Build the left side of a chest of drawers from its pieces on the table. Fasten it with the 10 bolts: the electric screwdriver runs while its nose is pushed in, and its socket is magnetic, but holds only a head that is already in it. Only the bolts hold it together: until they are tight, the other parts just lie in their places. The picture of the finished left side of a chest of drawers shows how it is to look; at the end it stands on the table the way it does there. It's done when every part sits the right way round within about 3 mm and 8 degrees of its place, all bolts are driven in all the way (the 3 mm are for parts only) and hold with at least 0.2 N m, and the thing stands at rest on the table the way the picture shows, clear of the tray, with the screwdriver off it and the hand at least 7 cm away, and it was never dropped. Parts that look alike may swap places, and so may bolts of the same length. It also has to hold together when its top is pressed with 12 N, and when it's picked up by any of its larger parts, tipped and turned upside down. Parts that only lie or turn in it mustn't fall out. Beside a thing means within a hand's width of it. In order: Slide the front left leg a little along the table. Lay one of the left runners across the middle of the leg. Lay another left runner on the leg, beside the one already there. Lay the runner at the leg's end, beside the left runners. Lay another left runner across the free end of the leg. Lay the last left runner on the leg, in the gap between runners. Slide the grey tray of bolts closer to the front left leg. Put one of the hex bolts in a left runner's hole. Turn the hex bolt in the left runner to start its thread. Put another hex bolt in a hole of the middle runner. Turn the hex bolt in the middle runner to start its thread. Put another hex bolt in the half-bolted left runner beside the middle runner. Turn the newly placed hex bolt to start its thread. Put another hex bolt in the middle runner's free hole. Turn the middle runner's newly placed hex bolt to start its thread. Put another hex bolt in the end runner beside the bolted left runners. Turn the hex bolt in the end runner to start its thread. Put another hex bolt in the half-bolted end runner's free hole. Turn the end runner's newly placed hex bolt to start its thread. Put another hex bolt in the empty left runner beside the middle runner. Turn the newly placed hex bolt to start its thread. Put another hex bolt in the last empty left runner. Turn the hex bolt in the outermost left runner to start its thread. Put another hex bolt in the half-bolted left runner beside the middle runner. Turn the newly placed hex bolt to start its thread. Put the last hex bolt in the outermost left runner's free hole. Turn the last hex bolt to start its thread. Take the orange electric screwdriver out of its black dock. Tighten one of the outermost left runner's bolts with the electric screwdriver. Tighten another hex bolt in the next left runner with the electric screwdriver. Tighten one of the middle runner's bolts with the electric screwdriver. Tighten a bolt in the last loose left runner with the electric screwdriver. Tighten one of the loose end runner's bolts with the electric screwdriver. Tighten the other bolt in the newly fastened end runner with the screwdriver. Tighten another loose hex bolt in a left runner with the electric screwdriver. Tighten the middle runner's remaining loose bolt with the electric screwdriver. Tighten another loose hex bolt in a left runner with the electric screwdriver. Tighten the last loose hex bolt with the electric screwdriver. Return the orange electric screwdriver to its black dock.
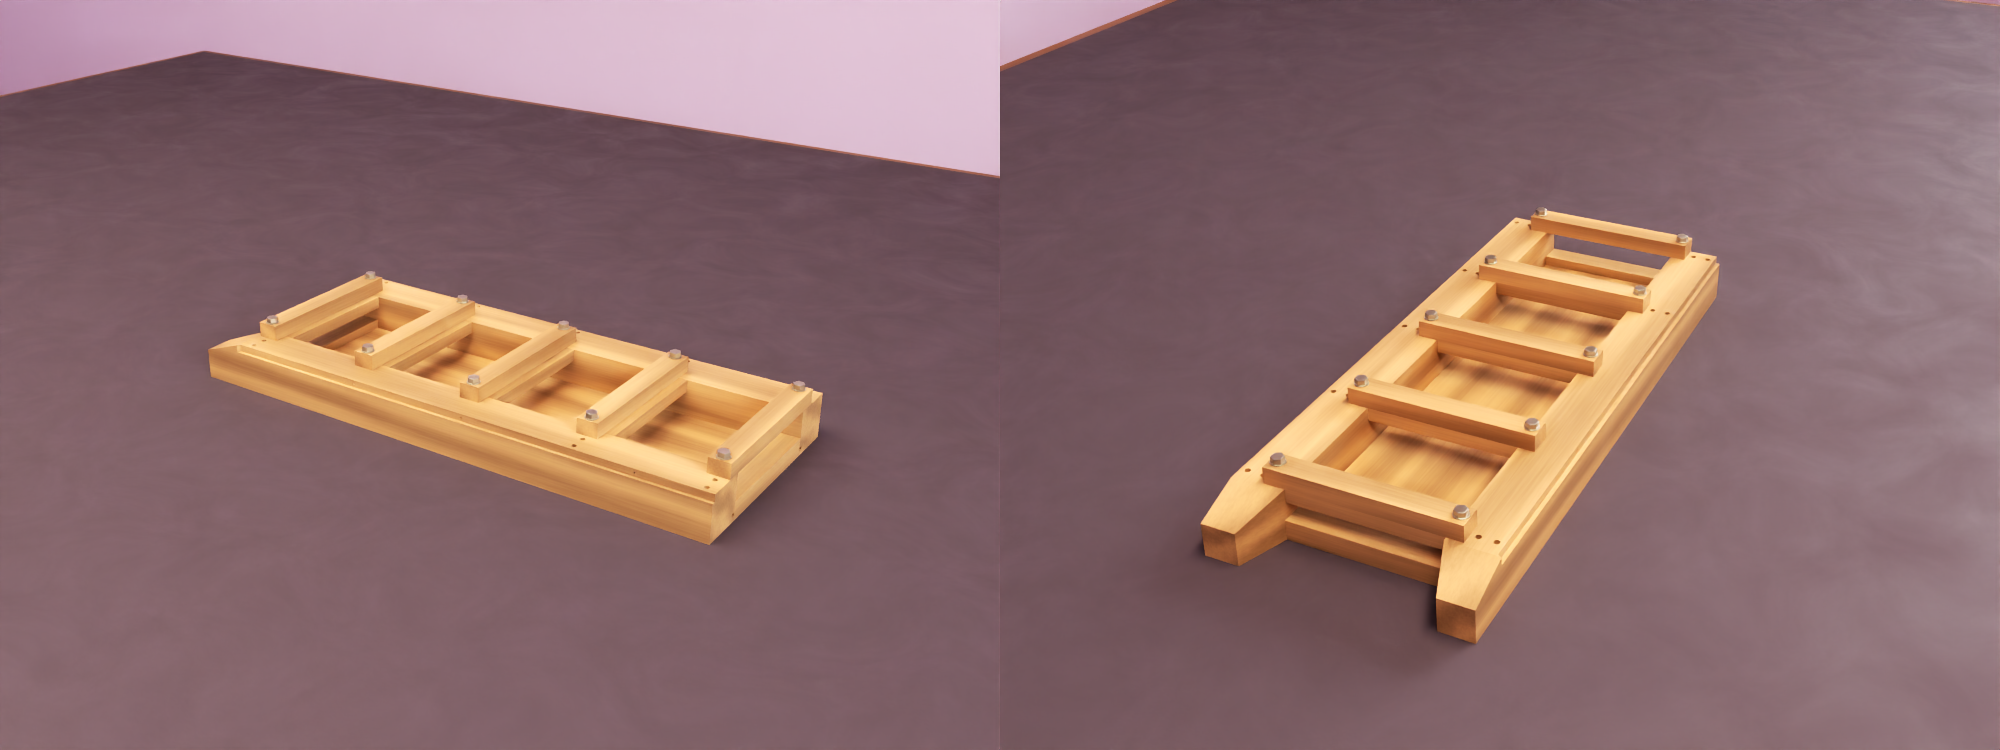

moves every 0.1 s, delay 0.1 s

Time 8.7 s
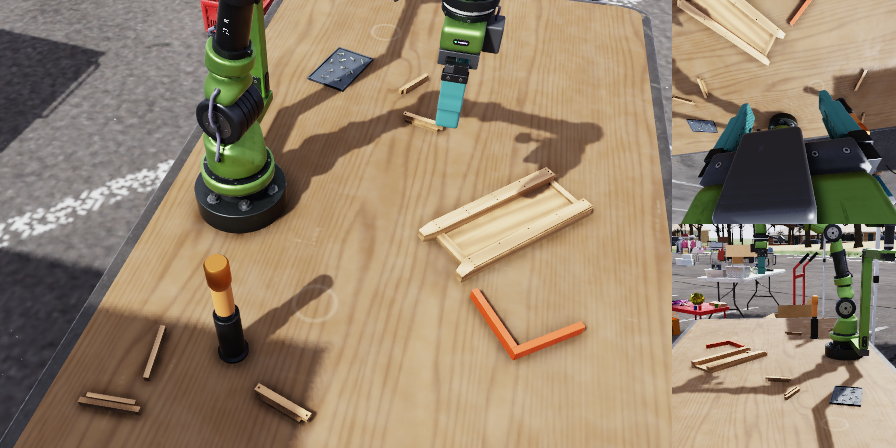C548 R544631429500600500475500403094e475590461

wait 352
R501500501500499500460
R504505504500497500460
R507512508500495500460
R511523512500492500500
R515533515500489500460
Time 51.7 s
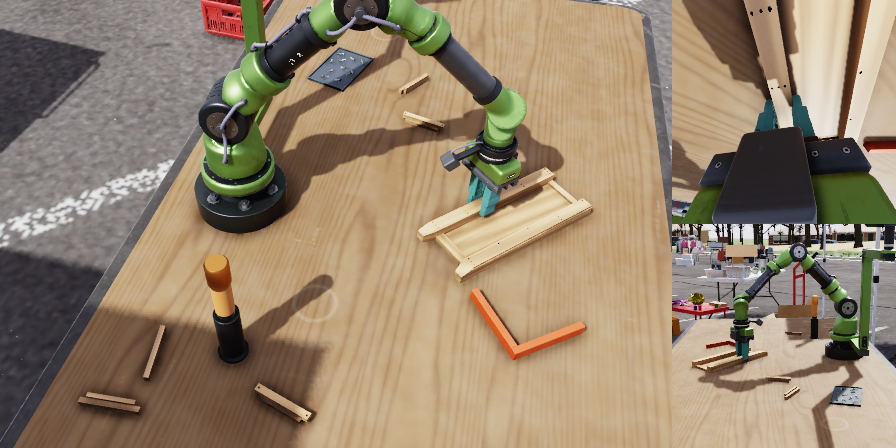C548 R573716460500600500552500415024e513608458

R485500494
R482500493
R482500493
R484500494500500499500
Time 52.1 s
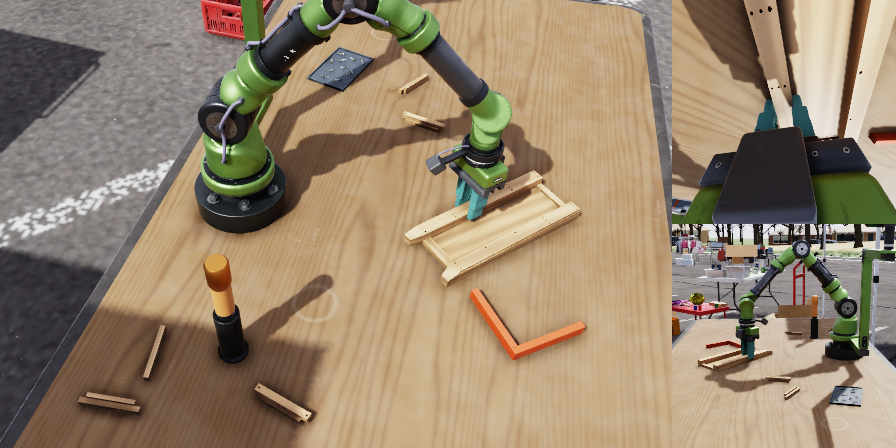C548 R566716458500600500552500415025e509605457

R487500495
R491500496
R495500498
R498500499500500500500
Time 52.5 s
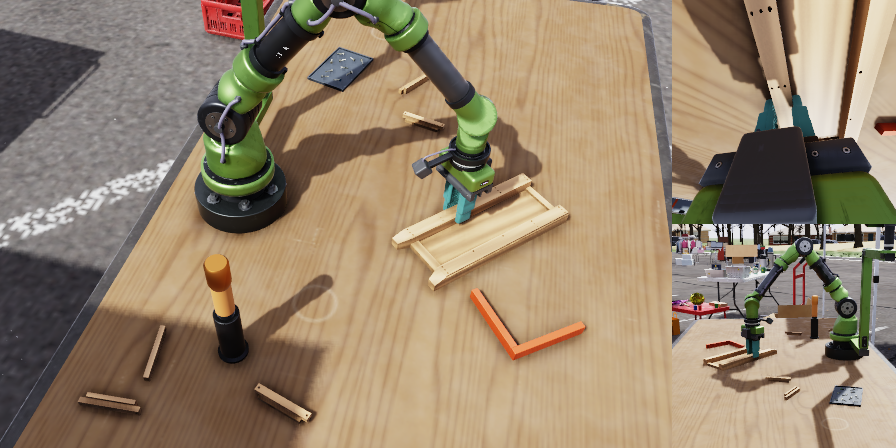C548 R562716456501600500552500415024e506603457

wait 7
R500500500500500500517
hold
hold
hold
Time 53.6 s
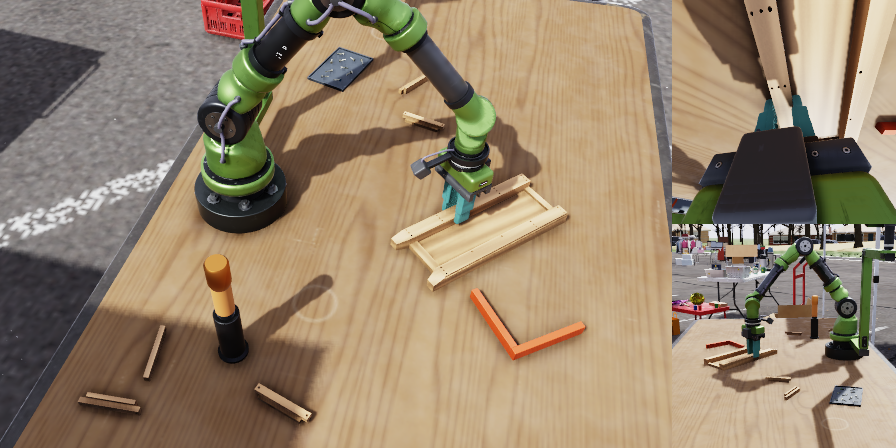C548 R561716456501600500552500415030e506603457

hold
hold
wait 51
R500498500
R500495501
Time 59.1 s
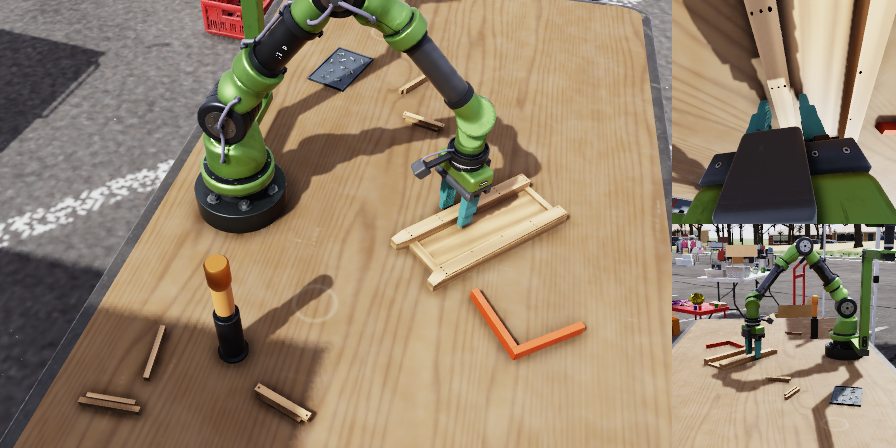C548 R561716456501600500552500415041e506603457

R499491506500502500500
R498489512500505500500
R497489522500509500500
R497490532500513500500
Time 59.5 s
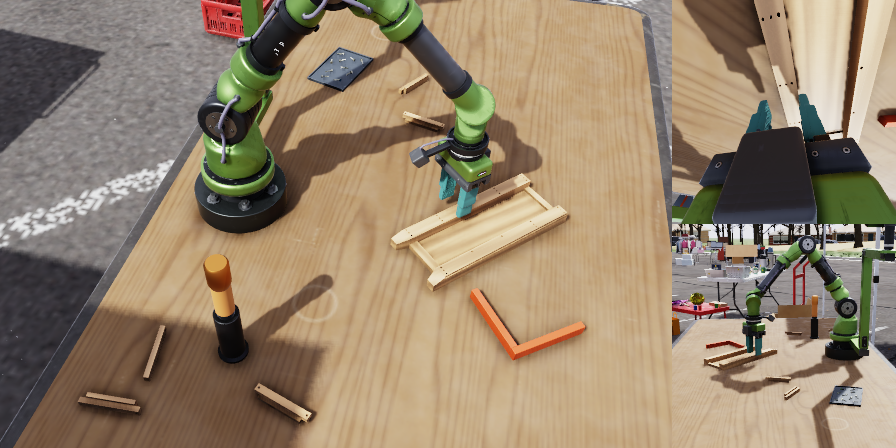C548 R561711461501600500546500411041e503601460

R496493541500518500500
R495496547500521500500
R494498550501521500500
R494500551501522501500
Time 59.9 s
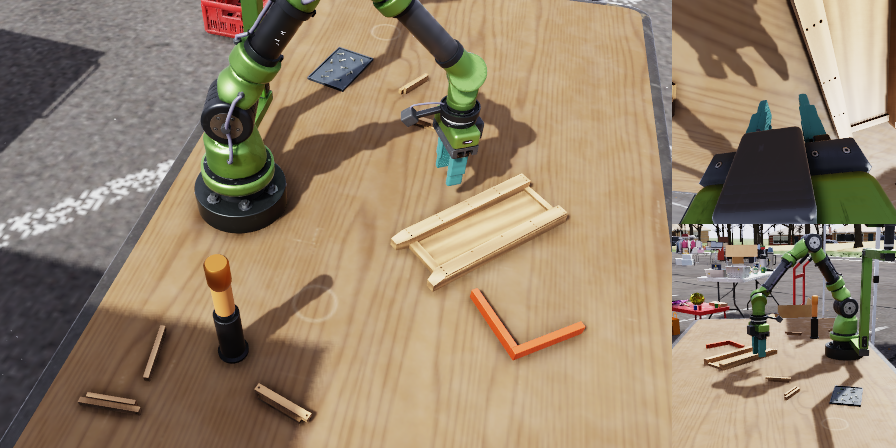C548 R559709481501600500518500402041e502599470

R494501551501522501500
R494501551500522500500
R493500551500522500500
R493500552501521500500
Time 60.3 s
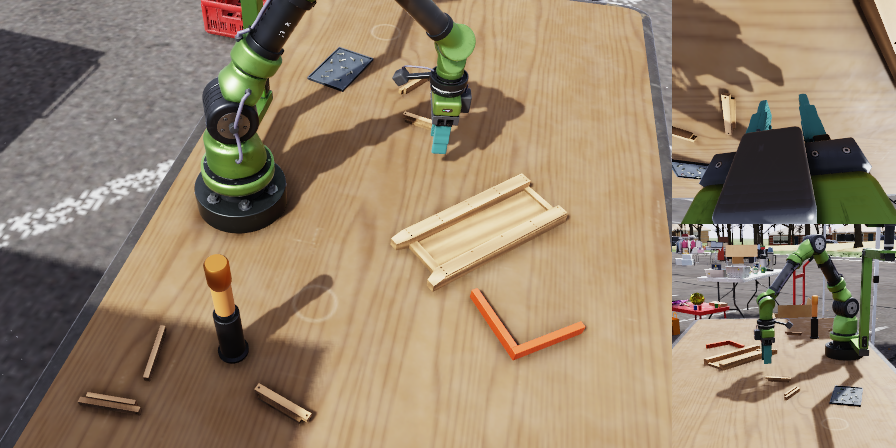C548 R556709504500600500485500401041e502601481

R494502548501520500500
R494504543501519500500
R495508535500515500500
R497509525500511500500
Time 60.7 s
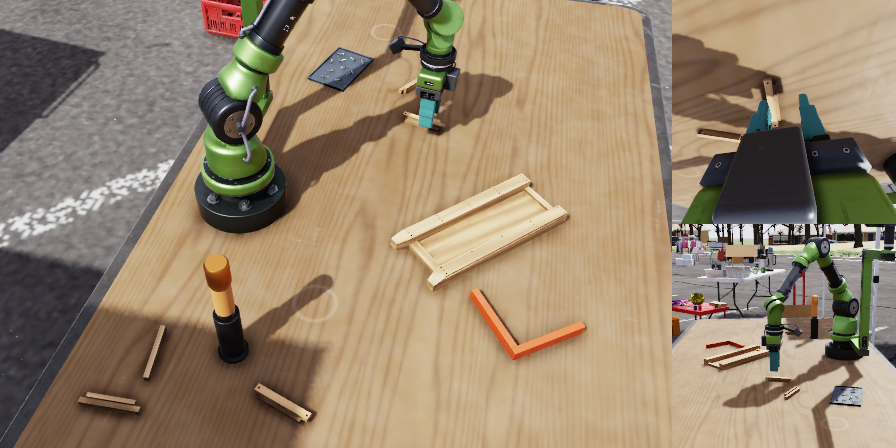C548 R554711522500600500459500409041e503604491

R498508514501506500500
R499506506
R500503502500501500500
hold
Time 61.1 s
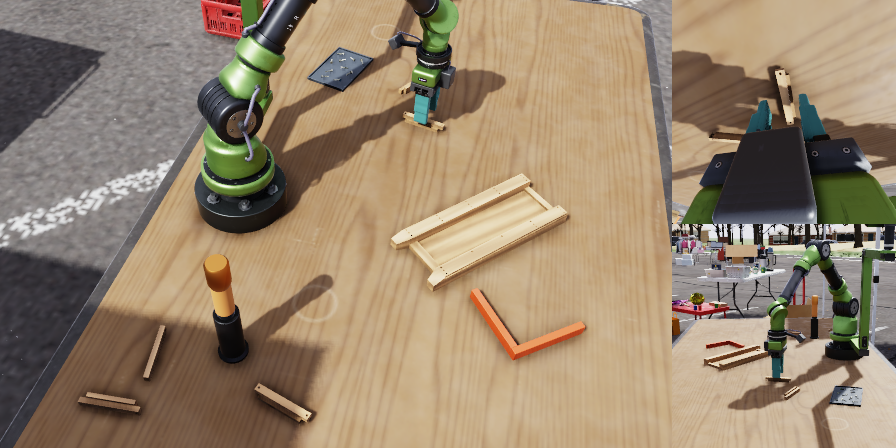C548 R554714526500600500453500412041e504606494

hold
hold
R500500500
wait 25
R499503499
R498506497500499500500
R498509497
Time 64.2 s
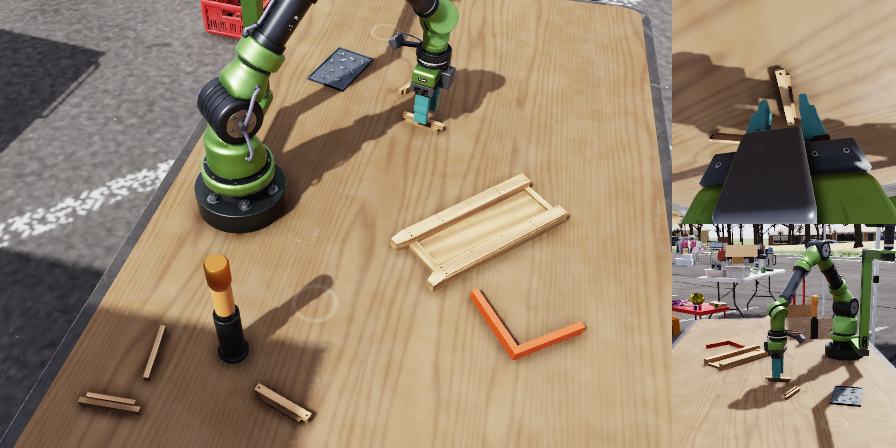C548 R553715526500600500453500412041e504606494

R499511497
R499510498
R500507500500500500466
hold
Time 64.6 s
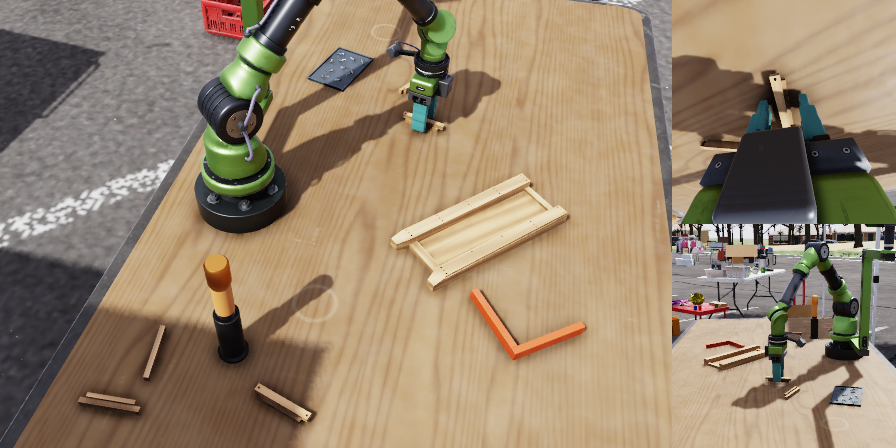C548 R553719525500600500454500411041e506608494

R500501500
hold
hold
hold
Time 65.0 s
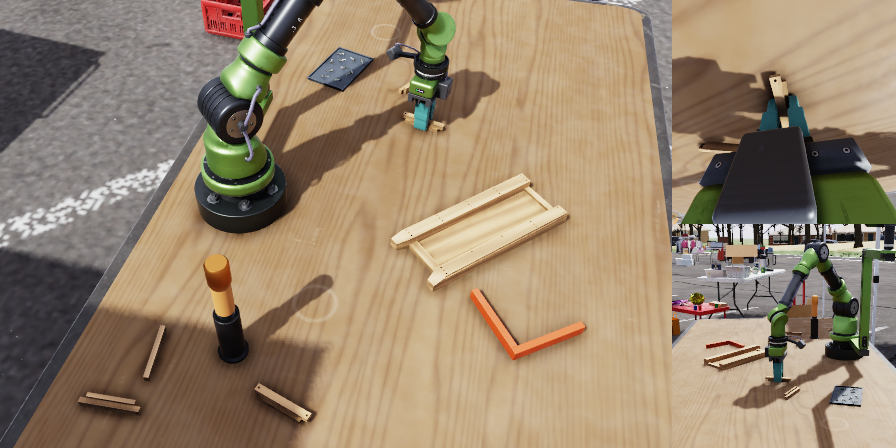C548 R553720525500600500454500411015e506608494

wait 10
R500499500
R500497500
R501492498500497499500
R502487495500492499500
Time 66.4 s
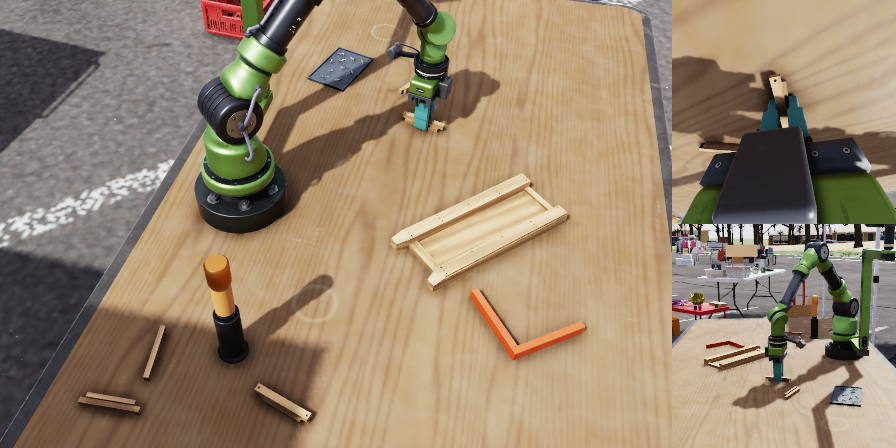C548 R553719525500600500454500411015e505607494

R503484490500486500500
R505484484499480500500
R507486478499475500500
R508490473499472500500
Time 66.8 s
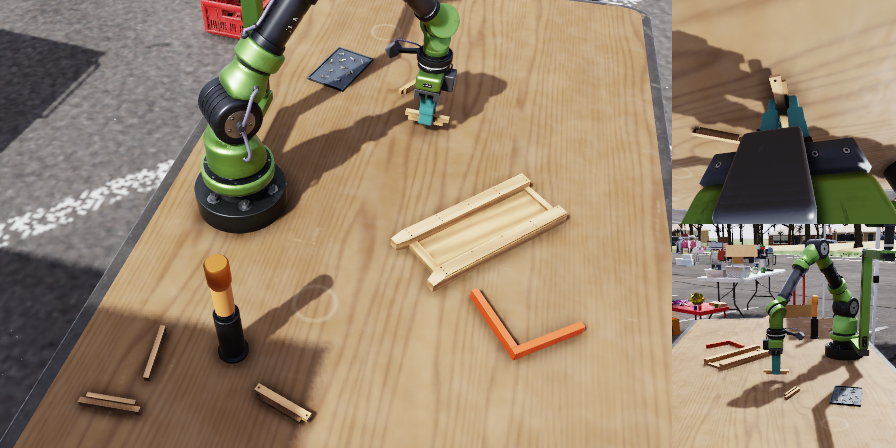C548 R555712519501600500477500403015e504604487

R509494470498471500500
R509496469498470500500
R510497470498470500500
R511498470498470500500
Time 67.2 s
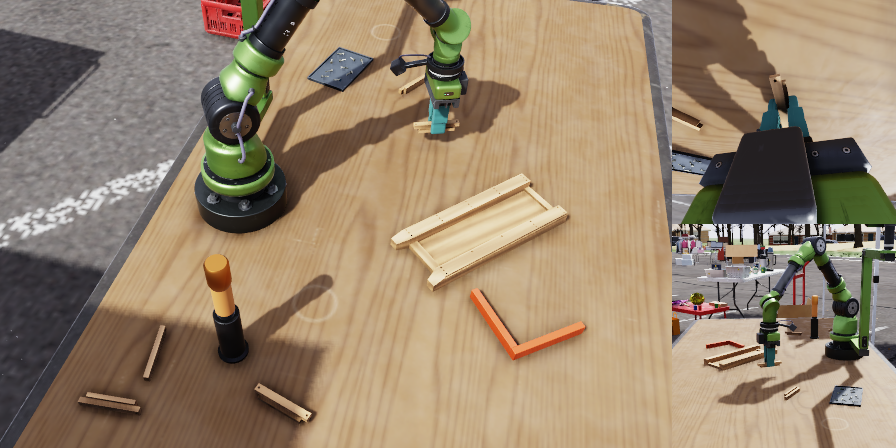C548 R558709506502600498522498402015e504602479

R511499469498470500500
R511501468499470500500
R510501468498470500500
R509501469498470501500
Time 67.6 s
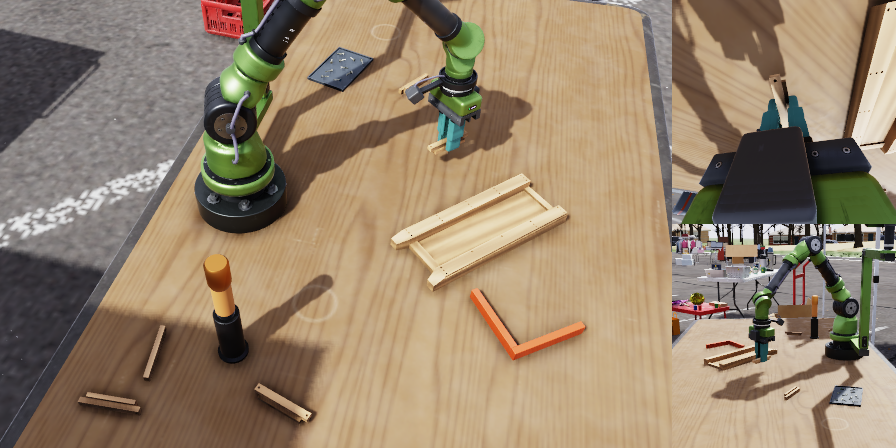C548 R563709493503600497562496422015e506602471

R508500470498470501500
R509500469498470500500
R510500469498470500500
R510501468498470501500
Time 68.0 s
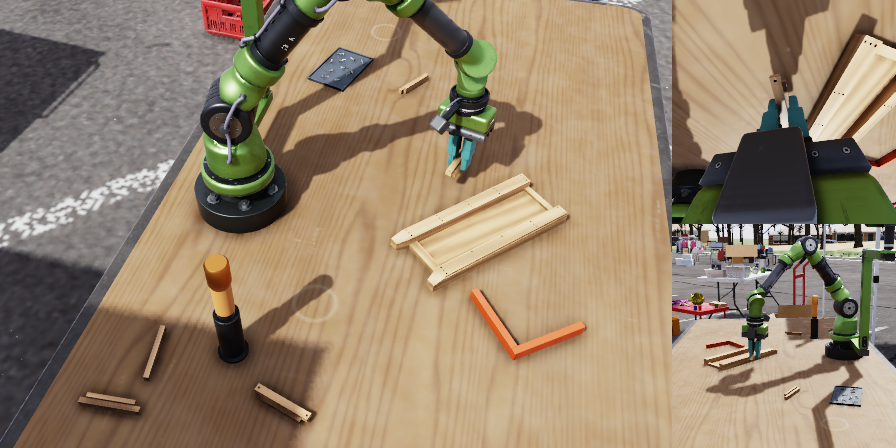C548 R567709479503600495590495457015e507603464

R510501468498470501500
R510500469498471501500
R510499470497470501500
R509499469497470501500
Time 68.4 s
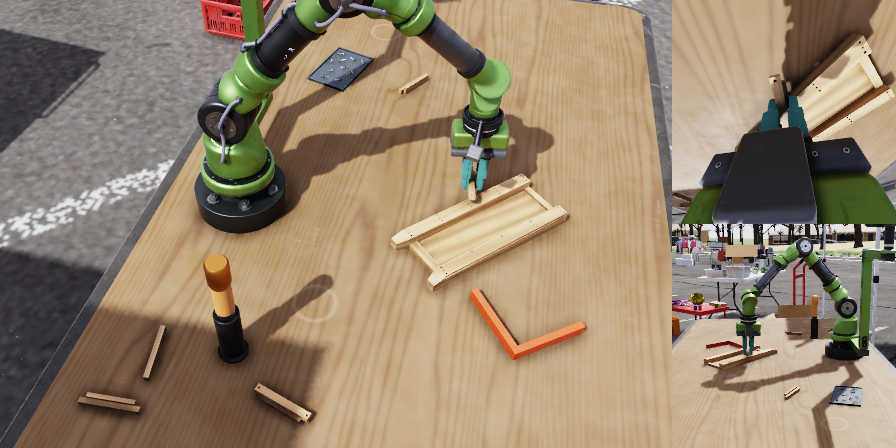C548 R571709465504600494600496501015e508605456

R509500471498472501500
R509501474498474501500
R507502478498478501500
R505504484499484501500
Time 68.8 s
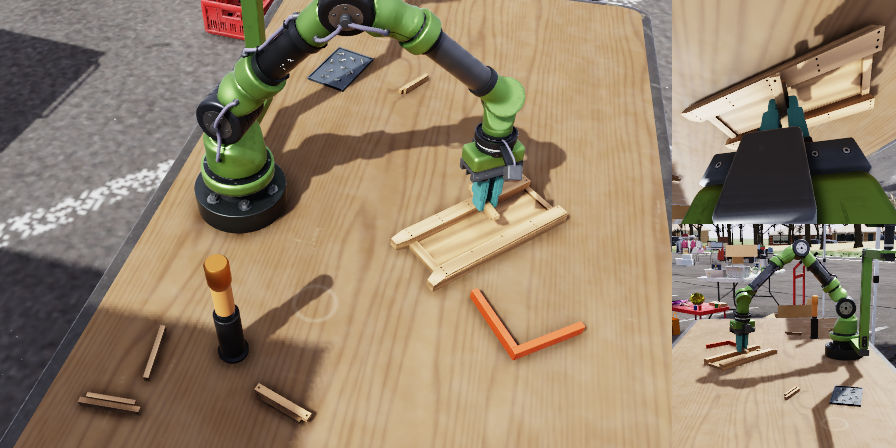C548 R574710453505600493591499541015e509607449

R503505490499490500500
R501506496
R500504499
hold
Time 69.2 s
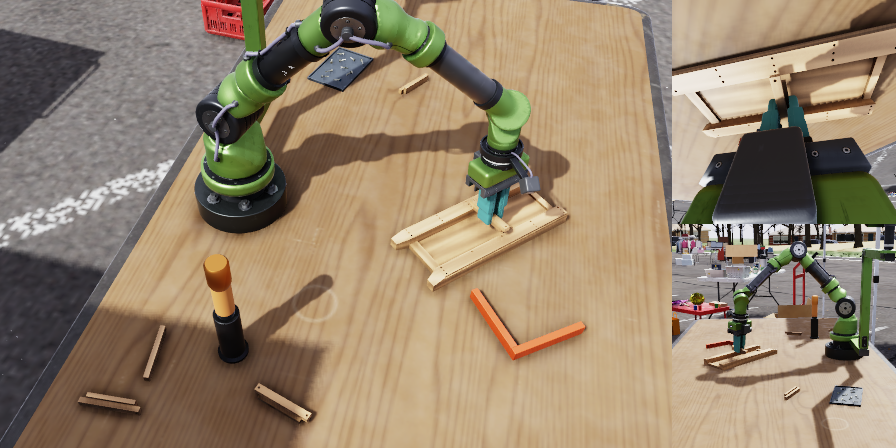C548 R575712449505600492585500552015e510609447

R500500500500500500500
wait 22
R500501500
R500502500
R500503501
R499503502500500501500
